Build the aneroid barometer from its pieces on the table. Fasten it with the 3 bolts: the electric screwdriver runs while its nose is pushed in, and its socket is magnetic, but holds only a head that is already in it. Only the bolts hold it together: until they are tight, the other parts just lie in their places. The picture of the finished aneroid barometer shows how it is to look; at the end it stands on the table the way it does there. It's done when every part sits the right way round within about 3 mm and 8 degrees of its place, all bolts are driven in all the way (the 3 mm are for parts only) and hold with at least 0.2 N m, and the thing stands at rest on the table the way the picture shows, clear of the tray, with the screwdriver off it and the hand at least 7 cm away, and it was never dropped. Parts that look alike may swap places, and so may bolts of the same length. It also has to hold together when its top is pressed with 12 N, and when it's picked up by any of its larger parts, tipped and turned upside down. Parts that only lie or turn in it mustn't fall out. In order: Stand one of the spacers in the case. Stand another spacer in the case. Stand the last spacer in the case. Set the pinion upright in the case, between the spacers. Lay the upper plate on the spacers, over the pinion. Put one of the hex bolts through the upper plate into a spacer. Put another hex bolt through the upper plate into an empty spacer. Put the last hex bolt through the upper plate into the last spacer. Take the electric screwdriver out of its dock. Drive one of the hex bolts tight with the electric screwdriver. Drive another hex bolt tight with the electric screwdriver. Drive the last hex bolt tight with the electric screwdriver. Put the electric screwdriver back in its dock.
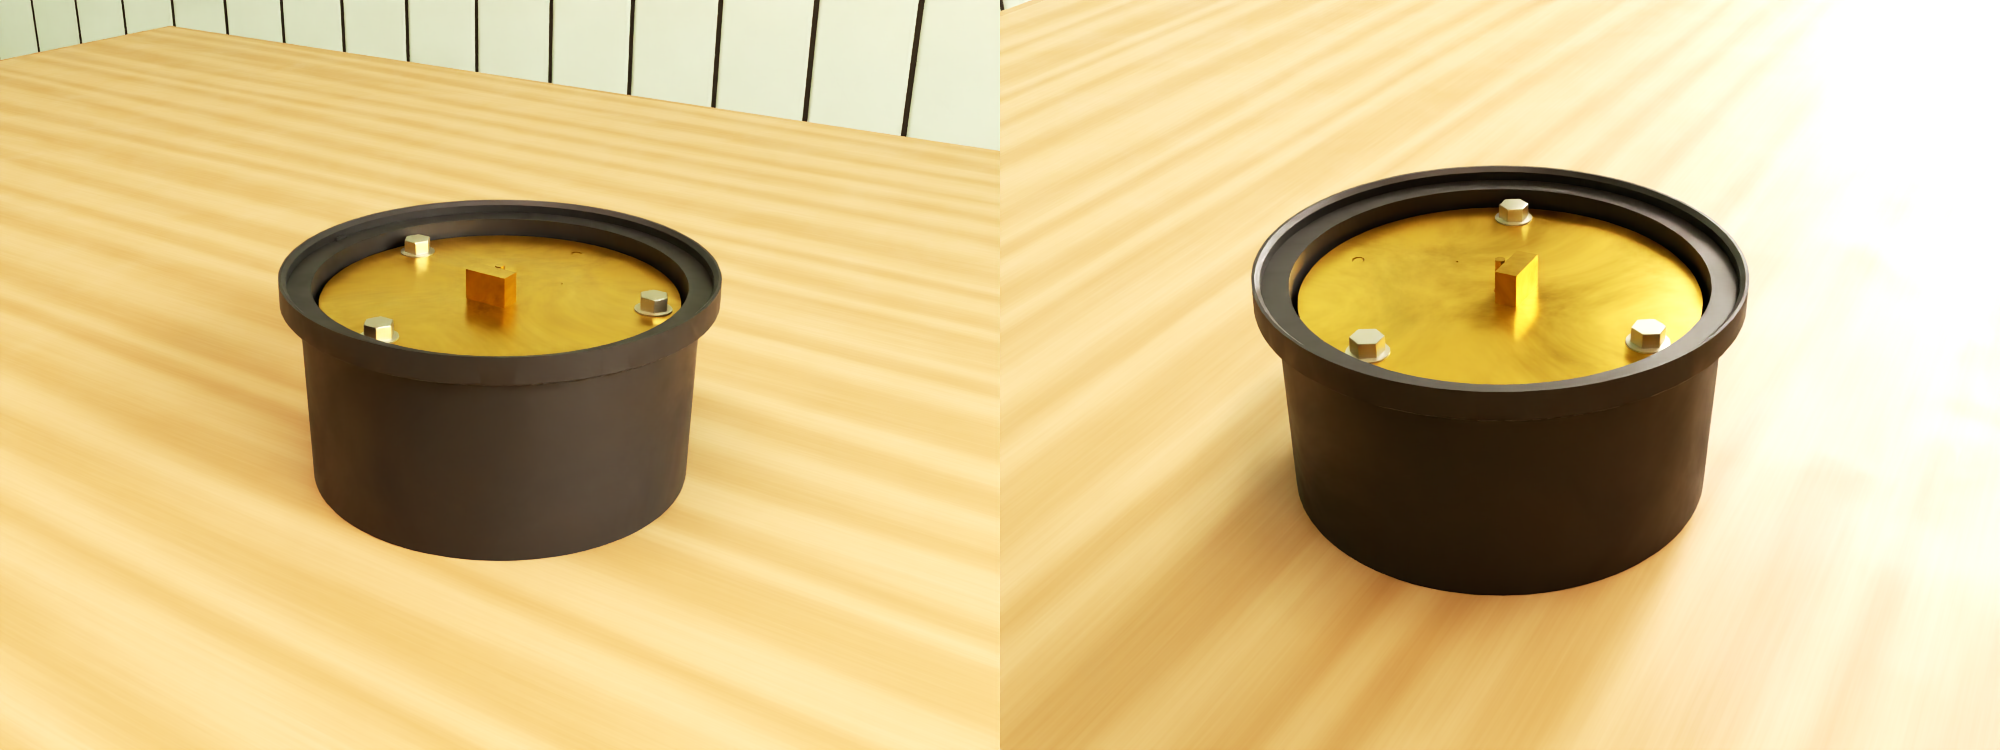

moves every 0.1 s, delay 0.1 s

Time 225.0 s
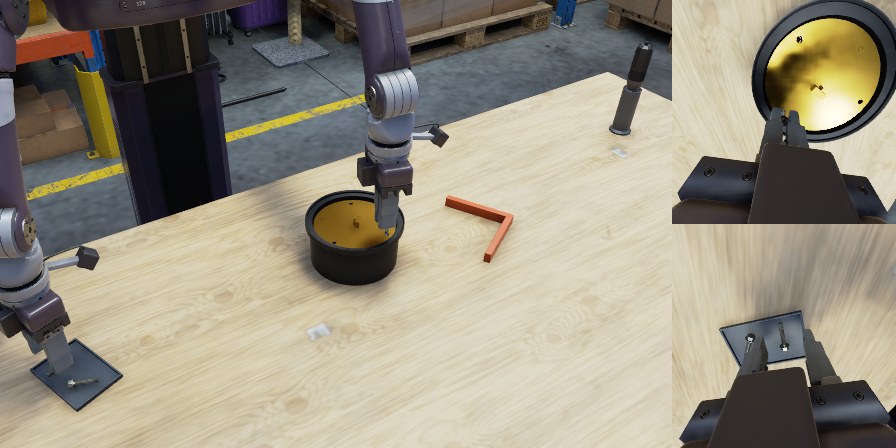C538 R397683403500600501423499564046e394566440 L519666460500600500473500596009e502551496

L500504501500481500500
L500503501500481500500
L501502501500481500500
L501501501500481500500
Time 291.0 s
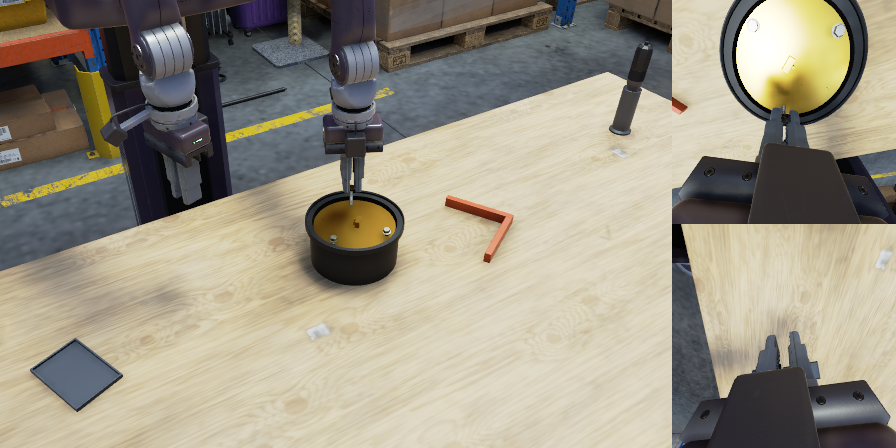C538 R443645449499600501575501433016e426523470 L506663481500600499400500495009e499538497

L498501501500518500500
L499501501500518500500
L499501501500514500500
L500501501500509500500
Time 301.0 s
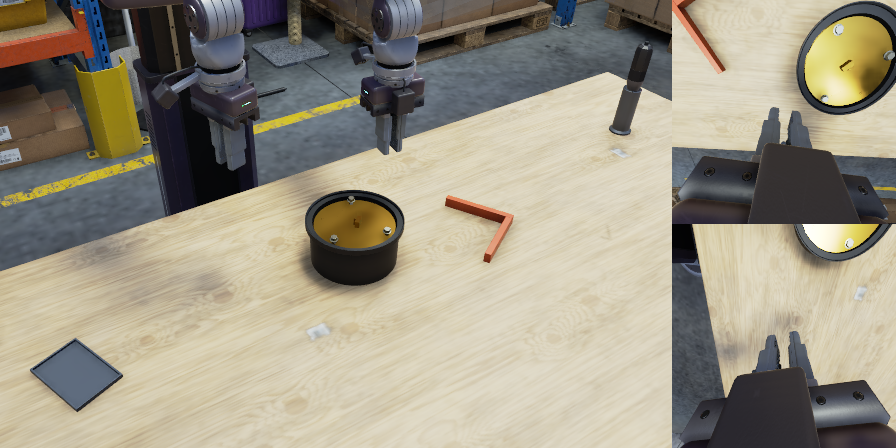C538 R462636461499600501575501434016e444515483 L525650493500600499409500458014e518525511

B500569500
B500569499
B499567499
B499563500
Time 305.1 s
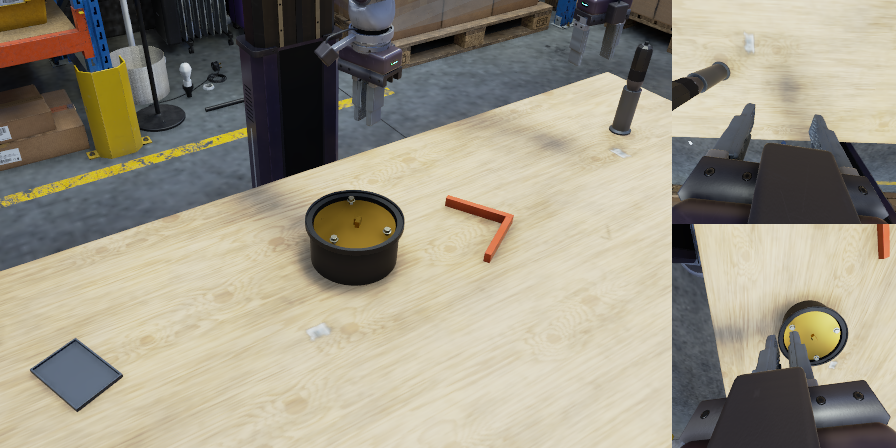C538 R512636493499600501575501433016e495515514 L630637560500600499408500461070e602518576

L541491529
L542491528500501499500
L542490527
L538490524
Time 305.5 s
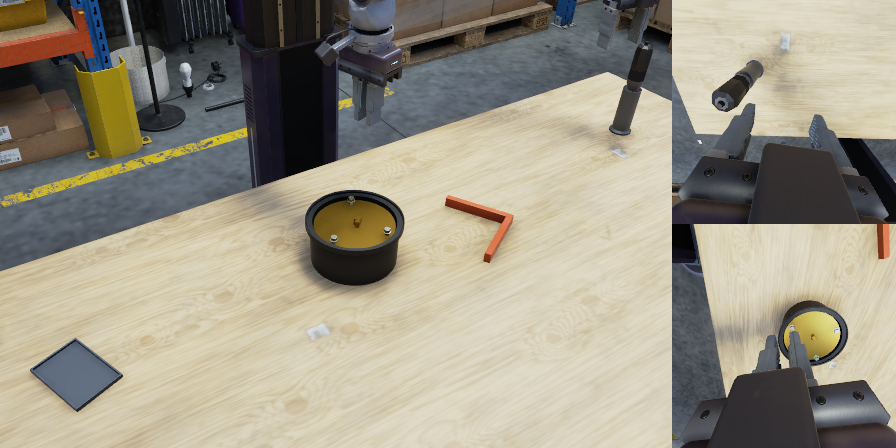C538 R512636493499600501575501433016e495515514 L647634572500600499407500462070e608521586

L532491520
L522494514
L514496509
L506497504
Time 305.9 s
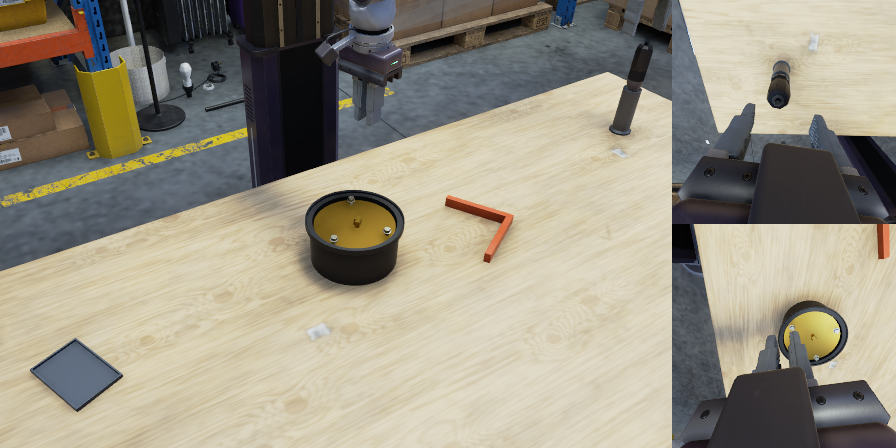C538 R512636493499600501575501433016e495515514 L661631580500600499407500463070e612526593

hold
hold
hold
hold
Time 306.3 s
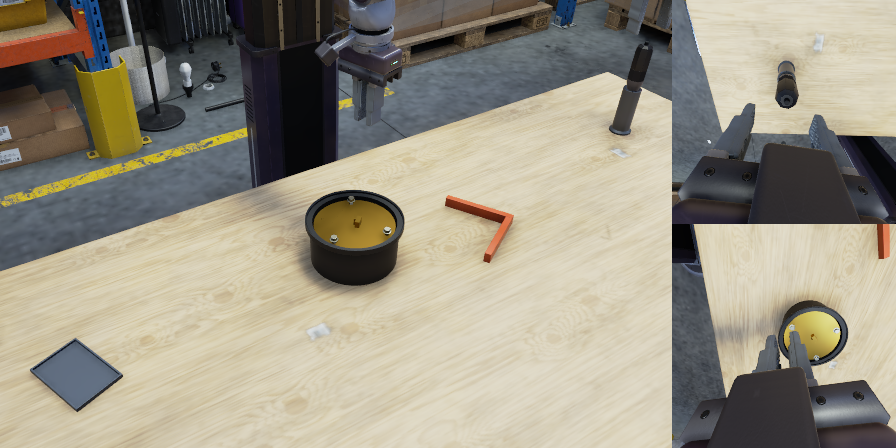C538 R512636493499600501575501433016e495515514 L663631581501600500407501463070e612526593

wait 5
L499499501
hold
hold
L499498500500501500500
hold
L498499500
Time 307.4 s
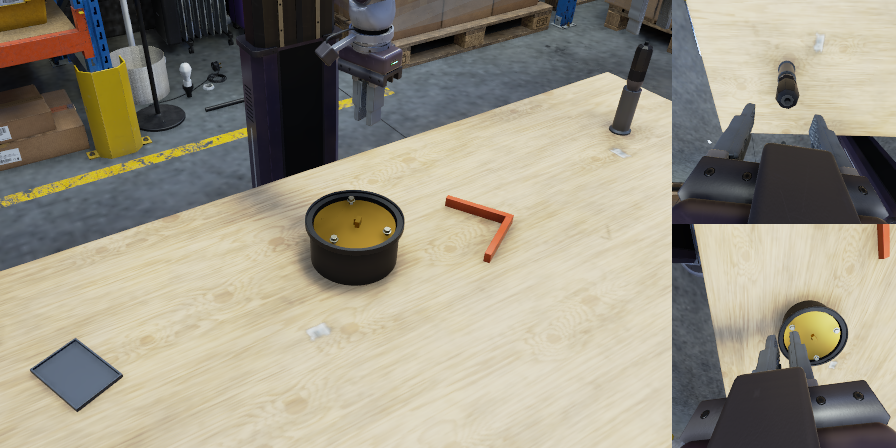C538 R512636493499600501575501433016e495515514 L663631581501600500407501463070e612527593

hold
hold
hold
L499498500500500500484
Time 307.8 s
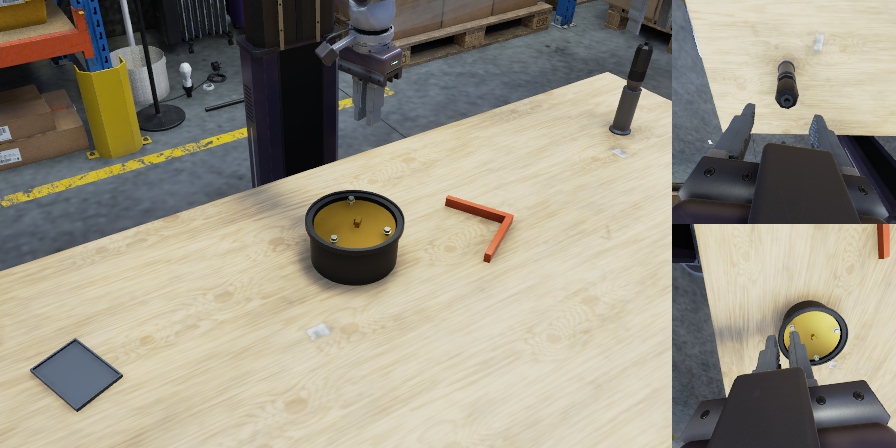C538 R512636493499600501575501433016e495515514 L663631581501600500407500463070e612527593

L499501499
L500505497500502500500
L500510495501503500500
L500515494501504500500
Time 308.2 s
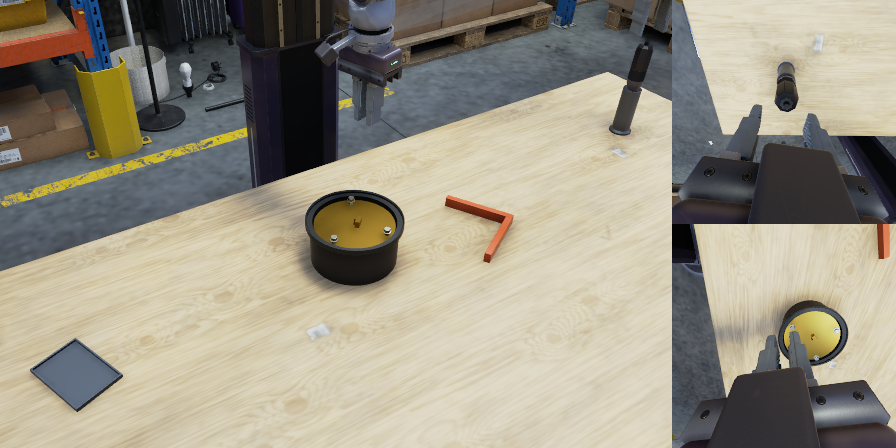C538 R512636493499600501575501433016e495515514 L663633580500600500406500465054e613528593

L498521494500503500500
L497525496
L497528498500501499500
L498531500
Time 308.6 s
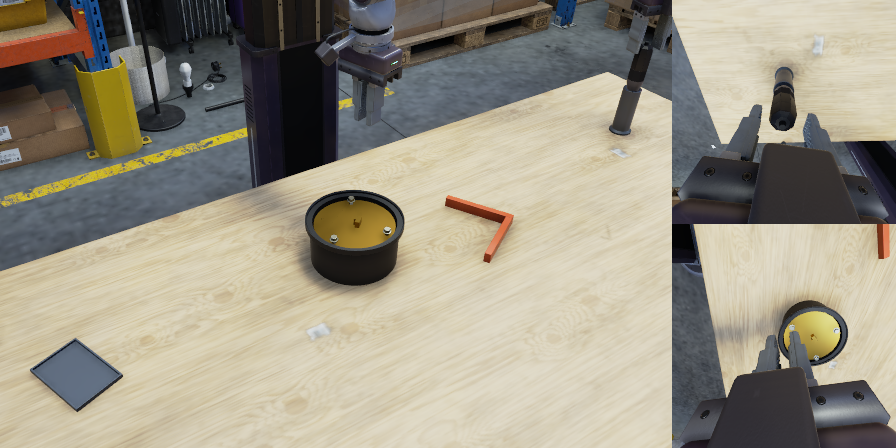C538 R512636493499600501575501433016e495515514 L663642578500600500405500468054e614535591

L498529500
L498524501
L499515500
L499509500
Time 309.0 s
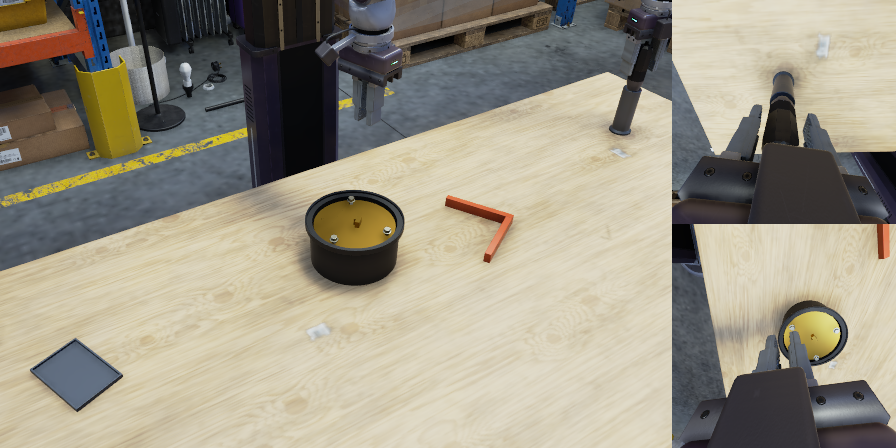C538 R512636493499600501575501433016e495515514 L663654578500600501405500469054e615546590

L500503500
hold
hold
L499498500500500500460
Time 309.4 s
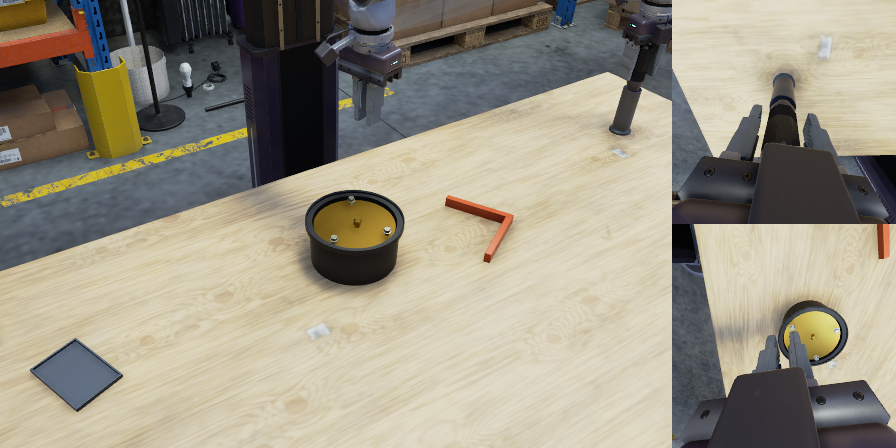C538 R512636493499600501575501433016e495515514 L663656578500600501405501469054e616549590

L498498500500500500460
L498499500500500500460
L497499500500500500490
L497499500500500500490
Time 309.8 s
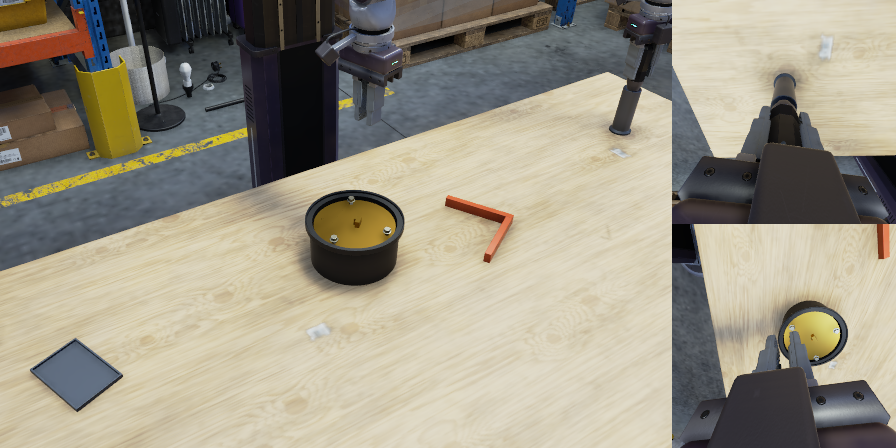C538 R512636493499600501575501433016e495515514 L663656578501600501405501469034e616549590

L497499500500500500490
hold
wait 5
L497499500499500501500
hold
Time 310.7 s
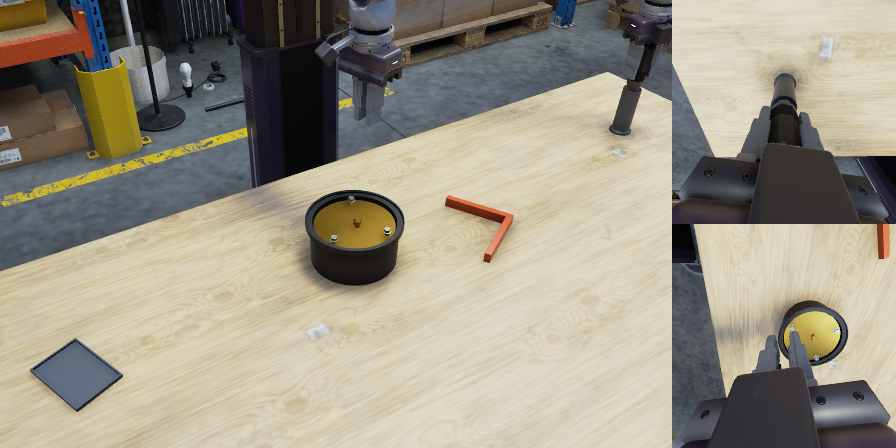C538 R512636493499600501575501433016e495515514 L663656578501600501405502468034e616548590

hold
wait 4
L497496500
L498493500
L498486500
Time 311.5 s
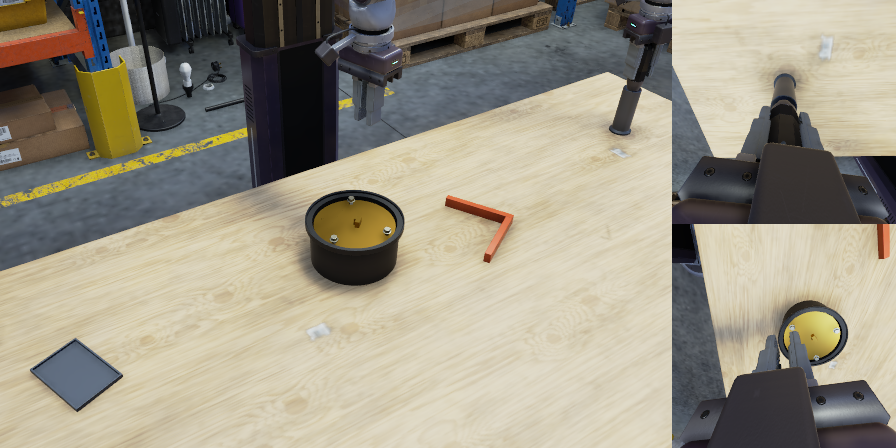C538 R512636493499600501575501433016e495515514 L663656578501600500405501469034e616548590

L498479500
L499470501
L500465501
L499461501
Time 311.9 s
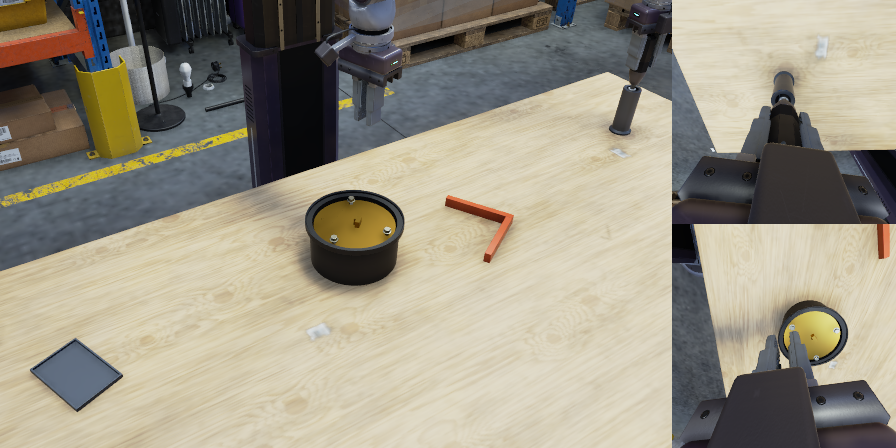C538 R512636493499600501575501433016e495515514 L663648578500600500405501469034e615542591

L498460500
L498461500
L498466500
L498474500
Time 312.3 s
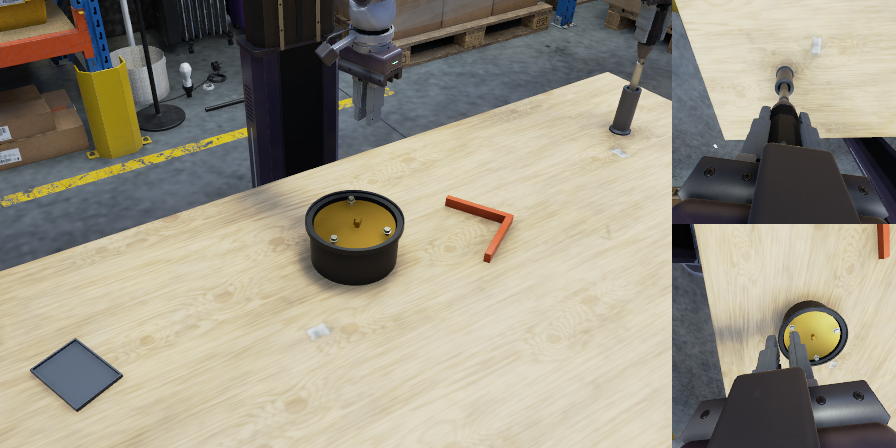C538 R512636493499600501575501433016e495515514 L663633578501600500405501468034e613529591

L499483500
L499491500
hold
L499497500
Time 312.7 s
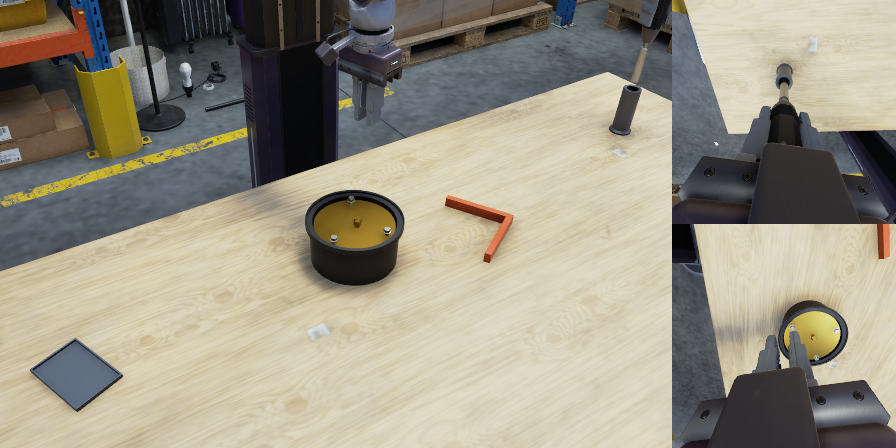C538 R512636493499600501575501433016e495515514 L663626578500600500405500468034e611524592

L498497500
hold
hold
B500499500
B500492500
